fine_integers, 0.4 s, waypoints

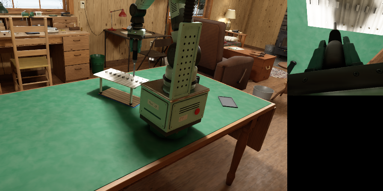R 403 -58 1066, 0 0 -100, 79 61 0, 34. Camera -661 738 1392, 69 -58 -42, -61 -79 8
40338,-5841,106578,13891,28175,-39,3419

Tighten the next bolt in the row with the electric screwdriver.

40335,-5840,106176,13916,28142,-38,0
